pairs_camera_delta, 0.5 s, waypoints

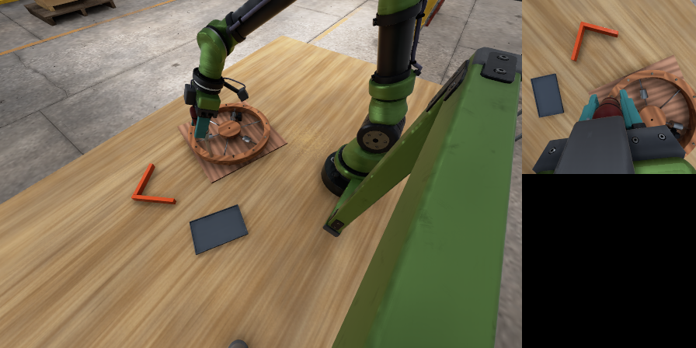R -175 -130 525, -39 61 69, -35 -79 50, 39. Camera 534, 0 -55 -83

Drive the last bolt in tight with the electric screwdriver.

position x=+6 y=-14 z=-21 rotation rx=-0.1 ry=-0.1 rz=+0.0 grip=-10
